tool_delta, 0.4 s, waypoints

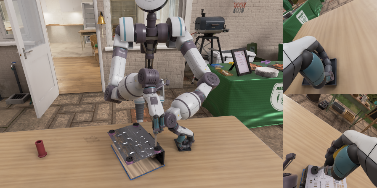R 70 529 757, 1 100 6, 13 5 -99, 24, tips 21 34 153, 34 77 154, 9 80 153. L 266 781 896, 7 99 -9, -89 2 -45, 0, tips 24 -50 132, 28 -66 134, 8 -55 84. Base. Camera 782, 0 42 91, 100 1 0

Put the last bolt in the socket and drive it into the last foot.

R500500499500500500485t504533488i497487496m499483493 L502500487500500500500t500499499i500501500m500500500 B500500500
